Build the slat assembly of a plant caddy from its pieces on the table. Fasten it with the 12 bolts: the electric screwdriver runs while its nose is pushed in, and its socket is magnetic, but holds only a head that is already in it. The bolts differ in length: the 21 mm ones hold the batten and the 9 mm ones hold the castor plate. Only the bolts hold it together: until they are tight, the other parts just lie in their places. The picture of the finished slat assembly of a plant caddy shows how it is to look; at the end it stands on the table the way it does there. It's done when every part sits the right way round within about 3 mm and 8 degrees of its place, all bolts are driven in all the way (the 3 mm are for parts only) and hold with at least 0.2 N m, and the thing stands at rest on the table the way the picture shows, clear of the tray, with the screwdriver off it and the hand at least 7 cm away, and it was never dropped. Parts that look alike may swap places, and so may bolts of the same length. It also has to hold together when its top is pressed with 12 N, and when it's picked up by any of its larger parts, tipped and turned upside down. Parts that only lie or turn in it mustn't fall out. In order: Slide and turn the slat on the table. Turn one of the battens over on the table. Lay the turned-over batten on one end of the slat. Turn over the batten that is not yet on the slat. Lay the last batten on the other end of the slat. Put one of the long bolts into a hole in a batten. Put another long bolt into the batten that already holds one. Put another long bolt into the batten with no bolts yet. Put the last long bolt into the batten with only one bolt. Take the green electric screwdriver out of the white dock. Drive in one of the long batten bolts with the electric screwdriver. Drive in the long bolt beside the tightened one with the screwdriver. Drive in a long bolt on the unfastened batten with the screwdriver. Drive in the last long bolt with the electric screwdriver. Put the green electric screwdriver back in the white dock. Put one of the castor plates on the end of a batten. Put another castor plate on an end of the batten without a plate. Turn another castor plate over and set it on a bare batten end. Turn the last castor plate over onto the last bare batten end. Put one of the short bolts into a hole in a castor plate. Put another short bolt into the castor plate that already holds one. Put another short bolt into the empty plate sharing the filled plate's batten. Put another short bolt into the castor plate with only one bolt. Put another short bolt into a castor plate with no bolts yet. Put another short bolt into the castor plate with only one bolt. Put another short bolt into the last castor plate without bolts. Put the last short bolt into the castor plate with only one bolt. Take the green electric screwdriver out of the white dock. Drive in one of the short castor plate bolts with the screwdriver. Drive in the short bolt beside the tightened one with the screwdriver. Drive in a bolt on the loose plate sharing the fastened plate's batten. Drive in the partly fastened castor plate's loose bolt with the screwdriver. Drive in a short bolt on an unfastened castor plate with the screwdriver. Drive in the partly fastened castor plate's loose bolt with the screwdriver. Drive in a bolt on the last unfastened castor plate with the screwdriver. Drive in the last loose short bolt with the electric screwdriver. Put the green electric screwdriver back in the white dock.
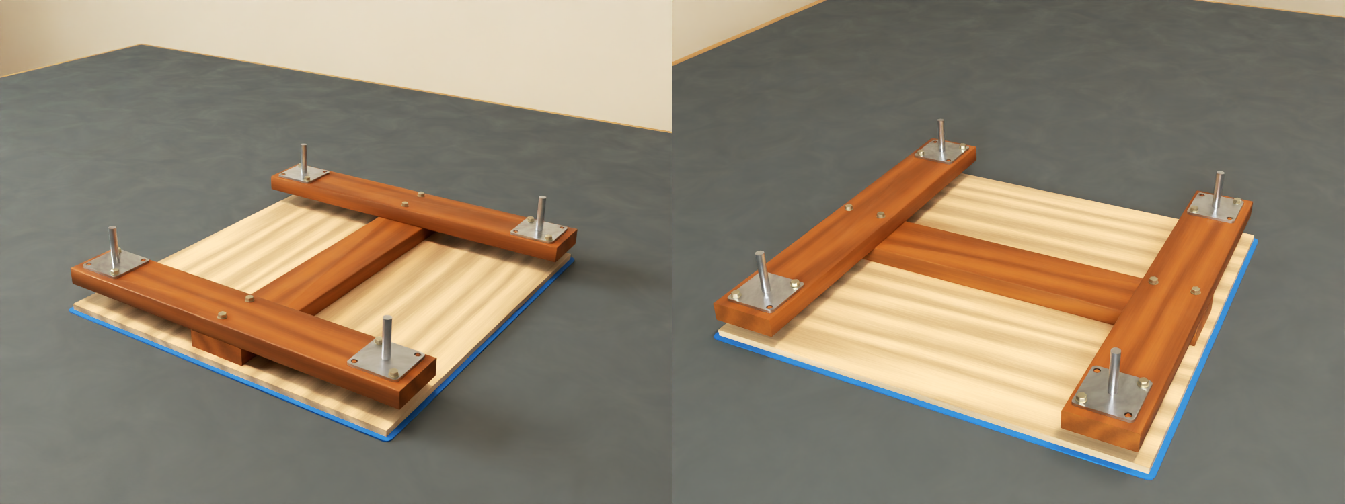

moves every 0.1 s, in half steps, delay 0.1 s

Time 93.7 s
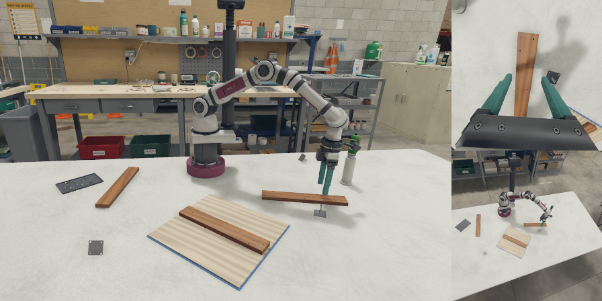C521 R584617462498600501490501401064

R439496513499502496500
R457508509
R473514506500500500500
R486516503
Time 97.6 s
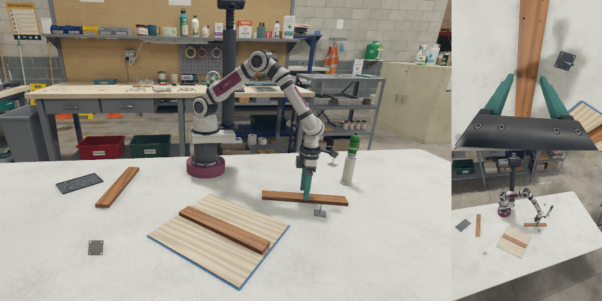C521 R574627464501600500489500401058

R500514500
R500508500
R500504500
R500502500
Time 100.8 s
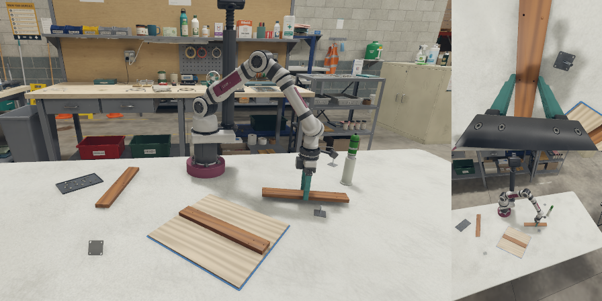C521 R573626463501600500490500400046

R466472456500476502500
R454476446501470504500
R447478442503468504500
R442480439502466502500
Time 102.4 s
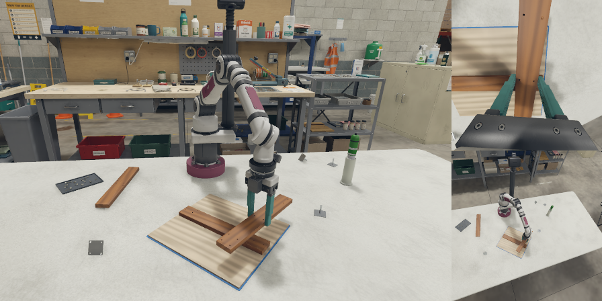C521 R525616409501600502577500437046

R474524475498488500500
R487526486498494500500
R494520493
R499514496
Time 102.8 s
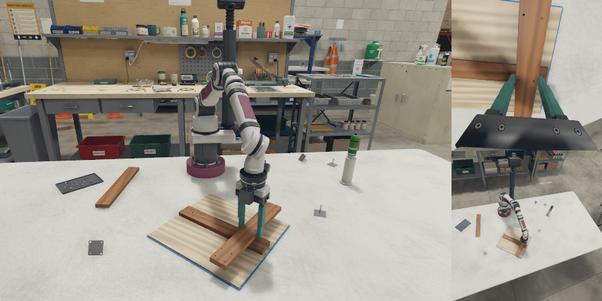C521 R520621404501600501582500443046

hold
hold
hold
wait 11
R504500497
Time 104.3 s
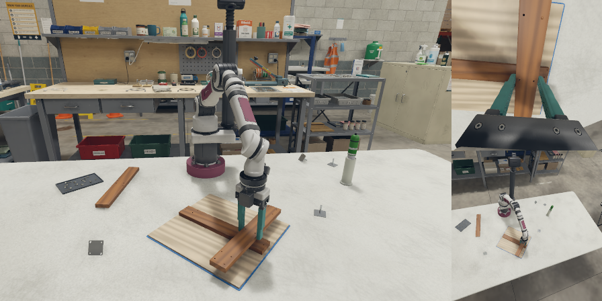C521 R520622404501600501582500443046

R509500494
R516502488
R523504483500498500500
R523504483
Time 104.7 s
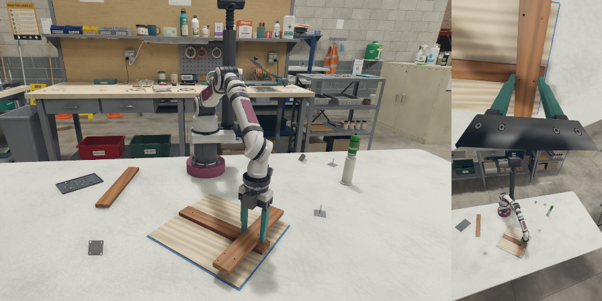C521 R523623402500600501582500443046

R516504488
R507504494
R502504498
R500504500
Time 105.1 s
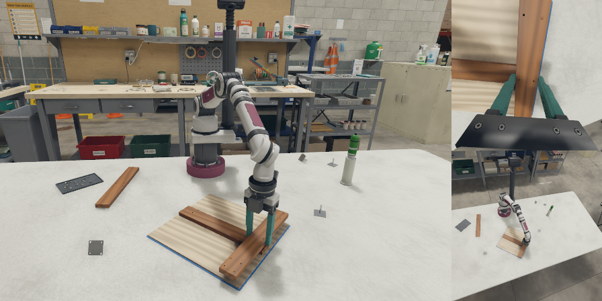C521 R526624400501600501583500444046

R500504500
R500504500
R500504498
R500506500
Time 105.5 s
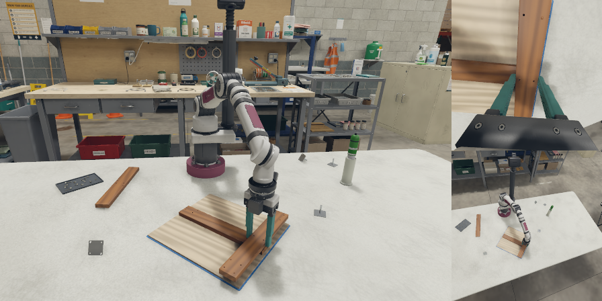C521 R526625400501600501583500444046

R500508500
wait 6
R500502498
R500502498500500500514
hold
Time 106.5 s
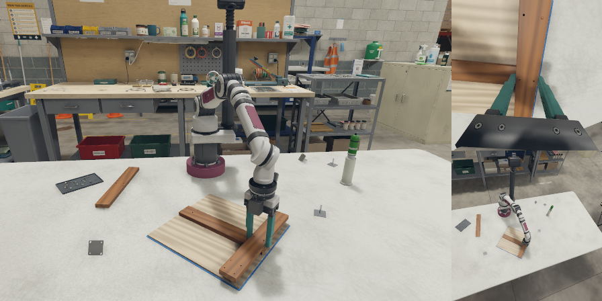C521 R526625400501600501582500443046

hold
hold
hold
hold
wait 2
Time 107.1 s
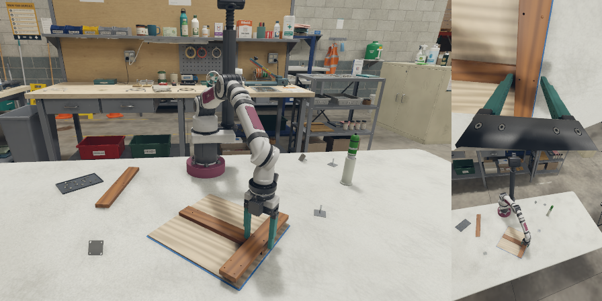C521 R526625399501600501583500444060

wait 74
R500496500
R500492500
R498486502
R496480503
R486478503502498500500
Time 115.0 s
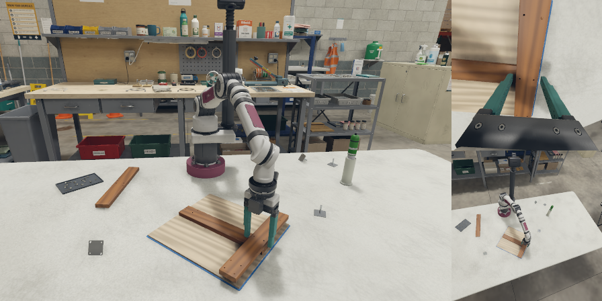C521 R526624400501600501583500444060

R471480506502496502504
R448484513504496501500
R428490519508494500500
R415492526509492502500
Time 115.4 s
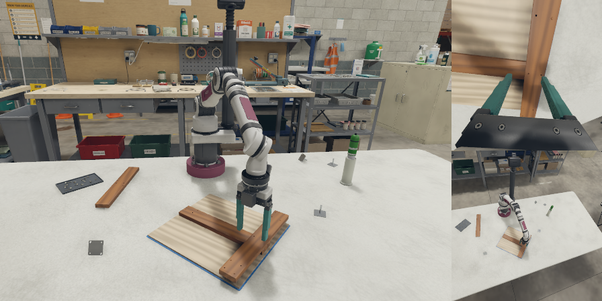C521 R519620401500600502584501445064

R407494534509490502500
R403496537510490500500
R406494538510490500500
R406494540510488500500
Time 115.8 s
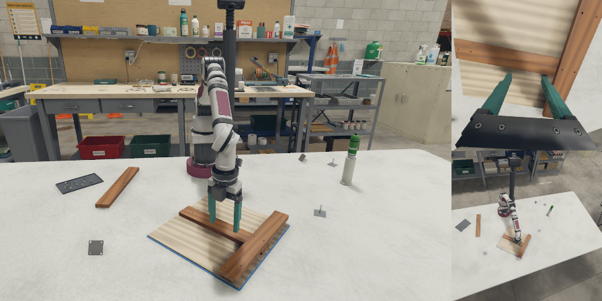C521 R500618408501600508587503451064

R403496543508488498500
R403496543508488498500
R407498544507488496500
R407500544505488497500
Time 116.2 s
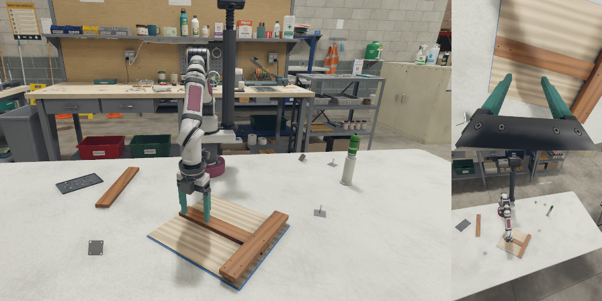C521 R479617417502599513591504459064

R407498542502488498500
R406494540501488496500
R408492538499486496500
R407494534497486496500
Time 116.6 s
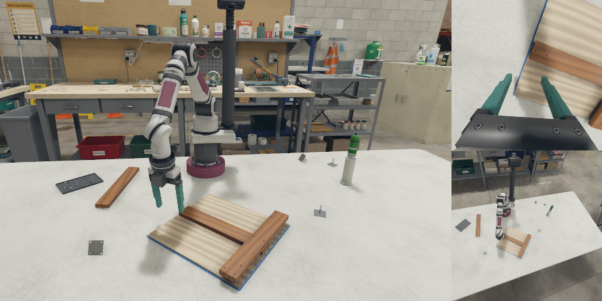C521 R459616426505599514595500468064

R406494530496486499500
R406496530494486499500
R404498530494486499500
R403498533492486502500
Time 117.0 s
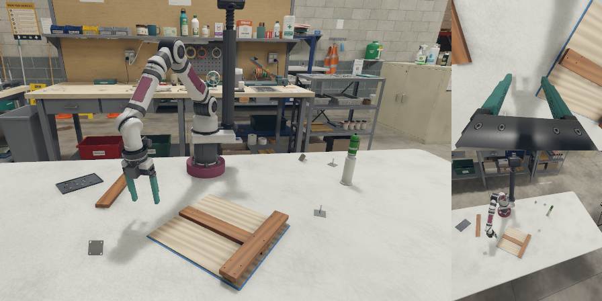C521 R439615433507599511597496478064

R403498535493488504500
R405498534493488506500
R407500536491488506500
R414506536493488508500
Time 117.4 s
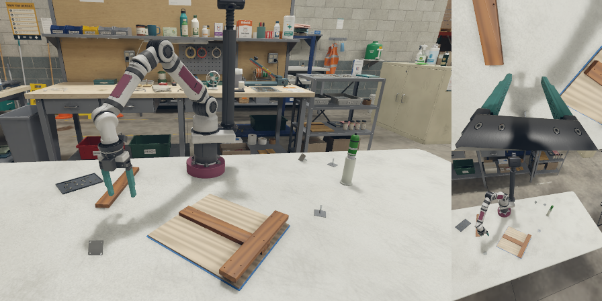C521 R418615440505600505599496487064

R425512532495490507500
R444516526495492505500
R461520520497494505500
R478520511
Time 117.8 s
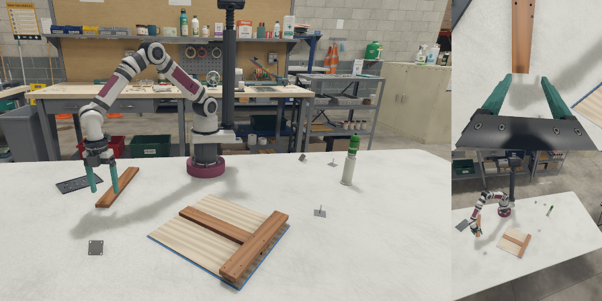C521 R402617447502600500600498495064

R492516502
R498510500
hold
hold
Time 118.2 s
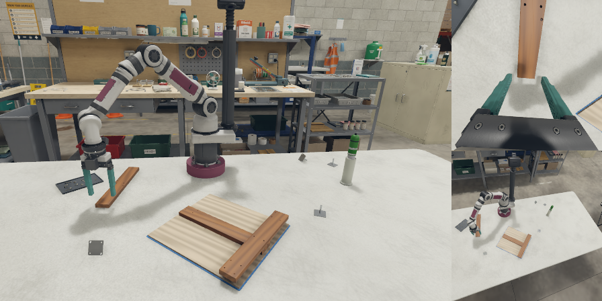C521 R400620448500600500600500496064

hold
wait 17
R500504500
R500508500
R498514500
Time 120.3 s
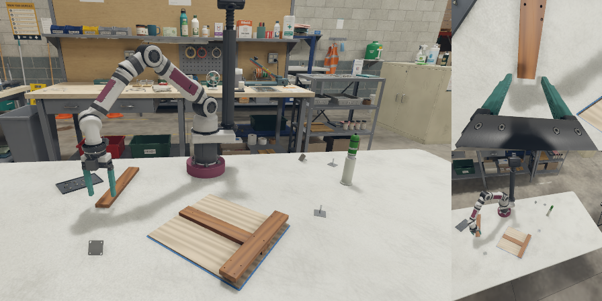C521 R400621448500600500600500496064

R498522500
R498526500500500500497
R500526500500500500509
R500524498
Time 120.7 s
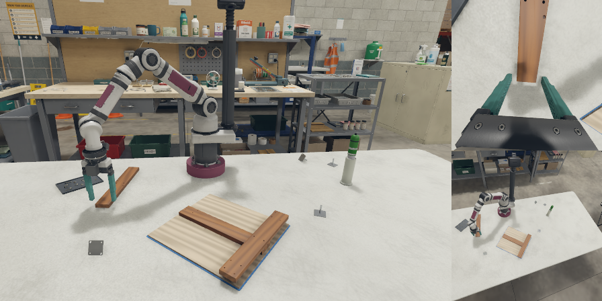C521 R399626448500600500600500496064

R500520500
R500516500
R500512500
R500506500500500500497
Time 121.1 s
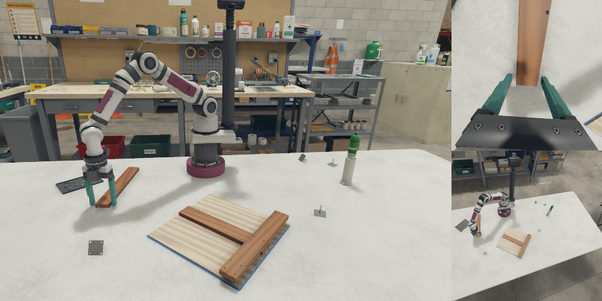C521 R399630448500600500600500496063

R500502500500500500496
R500500500500500500509
R500500500500500500497
hold
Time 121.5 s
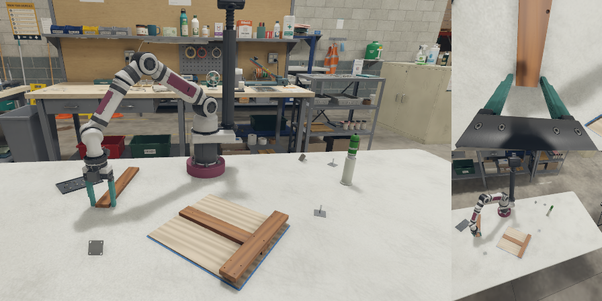C521 R399630448500600500600500496062

R500500500500500500497
R500500500500500500497
hold
R500500500500500500497
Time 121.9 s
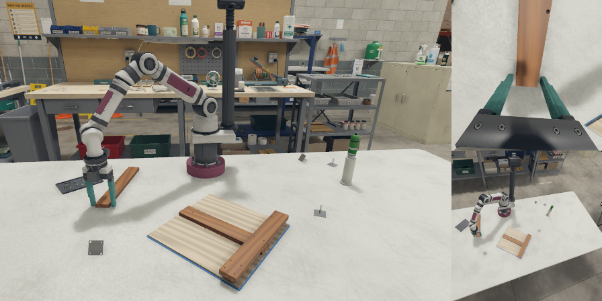C521 R399630448500600500600500496059

R500500500500500500497
hold
R500500500500500500497
hold
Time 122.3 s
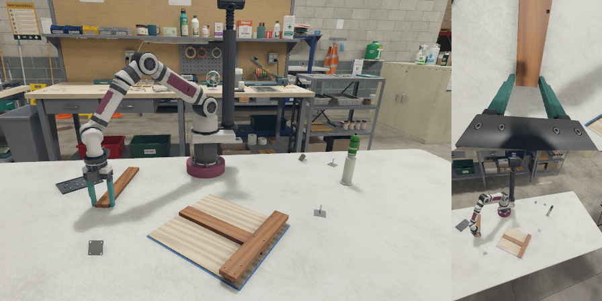C521 R399630448500600500600500496048

R500500500500500500497
hold
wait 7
R500496500
R500486502
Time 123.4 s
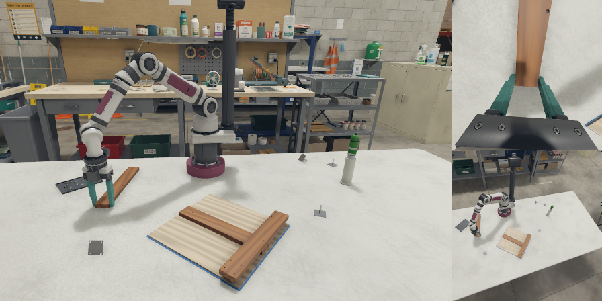C521 R399630448500600500600500496047

R499470504
R499448506
R498430509
R500416512502500500500
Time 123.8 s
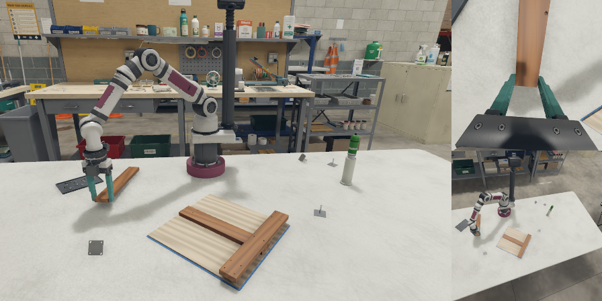C521 R399624449500600500600500496047

R503410516504500499500
R504410518504500499500
R503410522506500499500
R500410529508500500500
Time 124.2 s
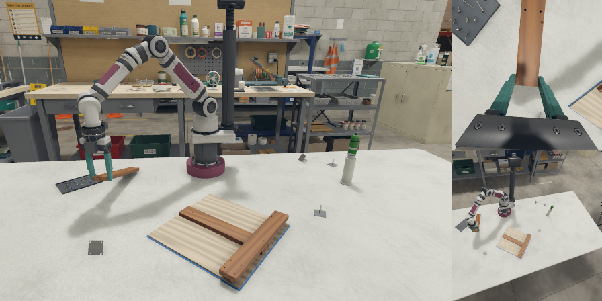C521 R400605452500600501600500496047

R501412535510500500500
R502416540514500497500
R502418549518498498500
R504422556522498499500
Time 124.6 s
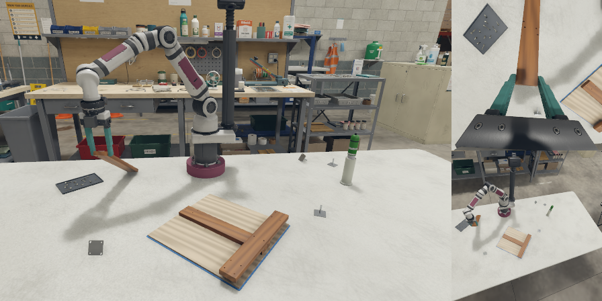C521 R400586459500600507600500496047

R503426563526500499500
R502432567530502498500
R501442565532500497500
R501456555530500498500
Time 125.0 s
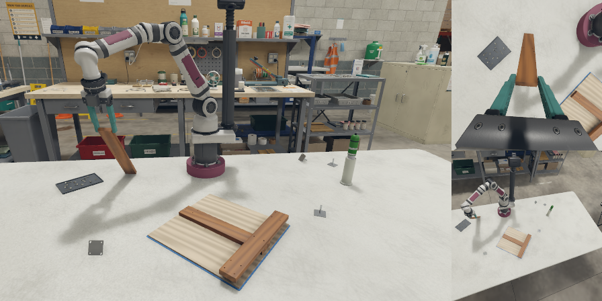C521 R401570473501597524600500497047

R501468545526502499500
R501478533520502500500
R500486518514500499500
R500494508
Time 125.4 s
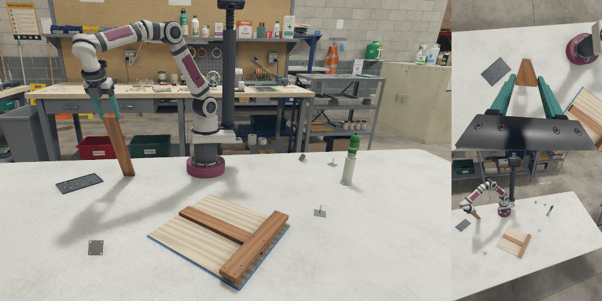C521 R401562483502591541600500496047

hold
hold
hold
hold
hold
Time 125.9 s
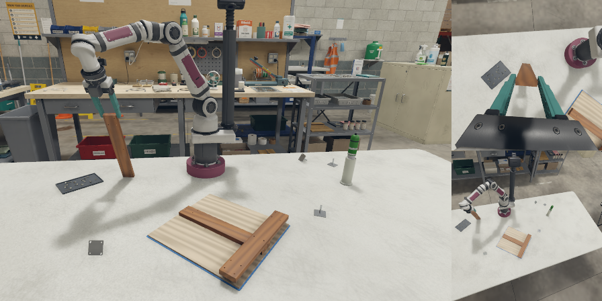C521 R401561484502590543600500496047

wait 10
R500496498498500500490
R499488496496500501490
R499478494490500500490
R500470490482500500500
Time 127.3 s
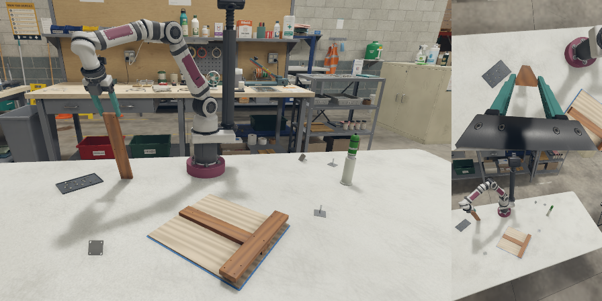C521 R401560483502591541600500496047

R501468485476500501500
R500472482472500502500
R497480478467500501500
R499488478465500501500
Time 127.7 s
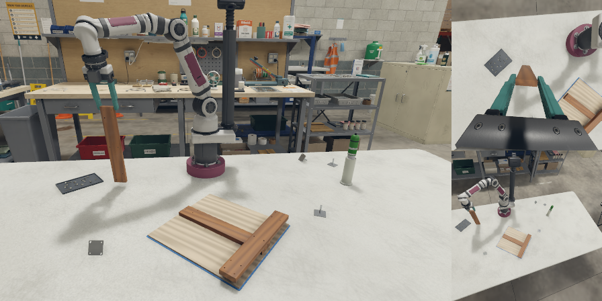C521 R401553479501598522600499496046

R499496478465500501500
R499498476465500501500
R499502476465500501500
R501506477465500501500
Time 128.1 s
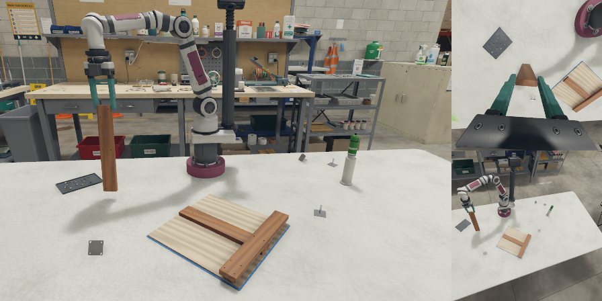C521 R400553474501600494600499497046

R501510477465498501500
R503516475465498501500
R501522477465500501500
R499528486468502503500
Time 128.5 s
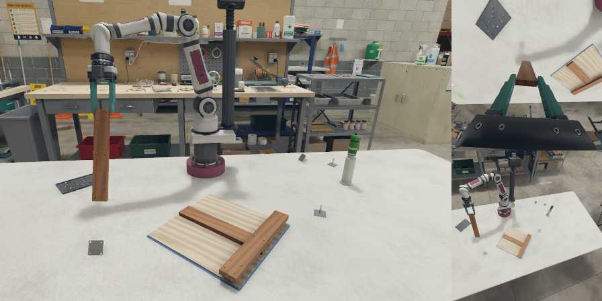C521 R401556469500595467600499498046

R500532500476502501500
R499536516484500501500
R499538533490500500500
R500538549
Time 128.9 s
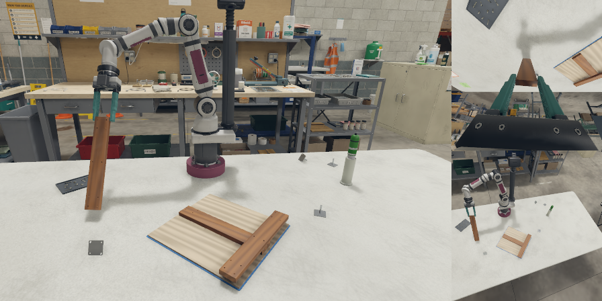C521 R400563470498587451600500497046

R503542563506500499500
R503546573512500500500
R504550577520500500500
R504556577529500500500
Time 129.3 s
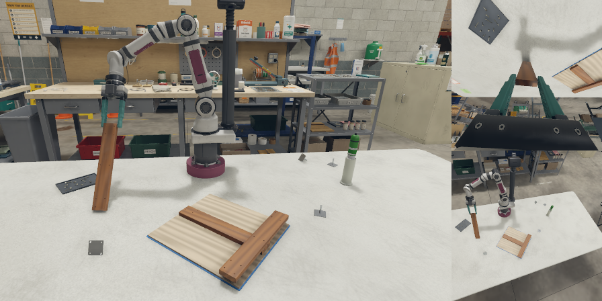C521 R401572484498589454600500496047

R504564577535500499500
R503570575535502499500
R505574571533500499490
R505576564530500498490
